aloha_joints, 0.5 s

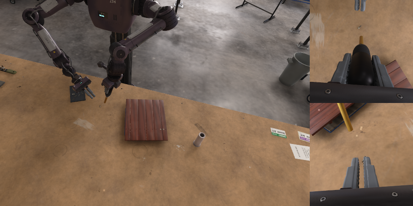R joints 62 42 -108 92 -1 6 -109, 494 5 68, 30 79 -53, 88 -45 -17, 7. L joints 111 33 -126 88 -55 33 37, 533 140 221, -10 -28 -95, -93 37 -1, 33. Torso joints 768. Base. Camera 1228 452 1038, -64 -4 -77, -21 97 12
[1.944, 0.571, -2.198, 1.529, -0.959, 0.577, 0.639, 0.30, 1.074, 0.727, -1.886, 1.606, -0.015, 0.107, -1.910, 0.06, 0.768, 0.000, 0.000, 0.000]

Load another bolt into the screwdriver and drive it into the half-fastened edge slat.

[1.930, 0.714, -2.175, 1.430, -1.149, 0.520, 0.969, 0.00, 1.082, 0.810, -1.718, 1.718, -0.453, -0.091, -1.034, 0.08, 0.769, 0.000, 0.000, 0.000]
